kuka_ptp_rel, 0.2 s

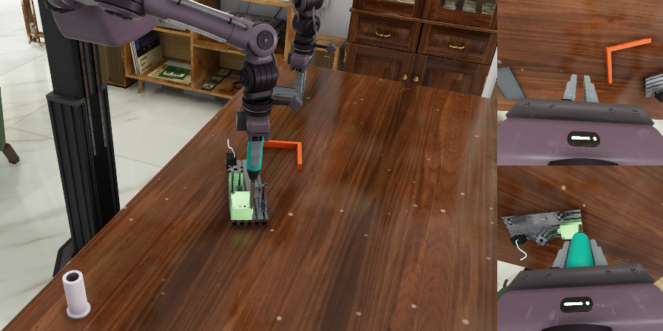R joints 105 31 -125 80 -65 17 -67, 563 -220 213, 0 0 -100, 44 -90 0, 36. L joints 91 49 -109 84 -72 2 -54, 526 302 172, 1 0 -100, 0 -100 0, 12. Torso joints 807. Base. Camera 908 -1225 873, -28 79 -54, 93 36 4

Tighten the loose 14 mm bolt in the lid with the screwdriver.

R: PTP_REL {A1 -0.24, A2 -0.05, A3 -0.05, A4 -0.18, A5 0.18, A6 -0.09, A7 -0.07}
R: GRIP(26.2)
